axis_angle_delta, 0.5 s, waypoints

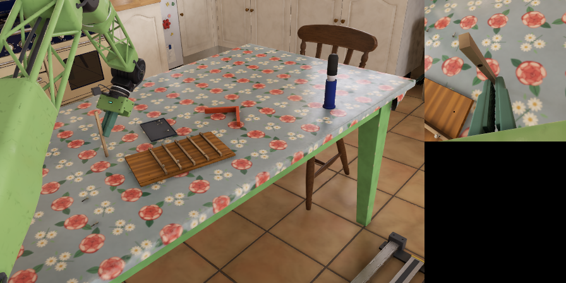R 863 112 70, -63 31 -71, 45 90 -1, 4. Base. Camera -150 -360 633, 86 10 -50, 8 -99 -7

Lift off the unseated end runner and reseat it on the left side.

position: -0.2 -0.4 3.5; rotation: -0.76 0.04 -0.65 4.4; gripper: 0.0
base: 0.0 0.0 0.0
